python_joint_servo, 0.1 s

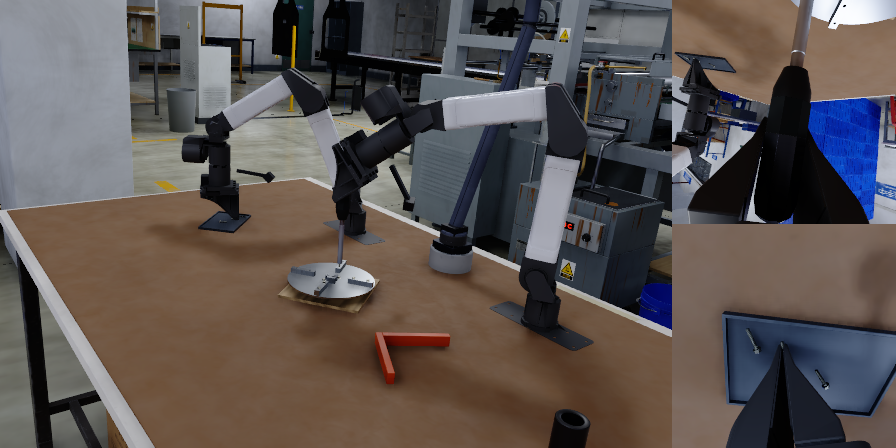R joints -39 24 100 56 91 -12, 301 -511 15, -1 0 -100, 45 89 -1, 1. L joints 57 -2 105 25 91 0, 294 -58 190, 44 -65 -61, 83 56 1, 29. Camera 1032 922 531, -57 -76 -31, -81 58 6
right.servo_j([-0.684, 0.420, 1.744, 0.985, 1.581, -0.217])
right.gripper.move(0.001)
left.servo_j([0.999, -0.041, 1.832, 0.439, 1.590, 0.007])
left.gripper.move(0.029)

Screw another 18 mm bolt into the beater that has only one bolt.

right.gripper.move(0.000)
left.servo_j([0.999, -0.060, 1.860, 0.414, 1.590, 0.007])
left.gripper.move(0.018)
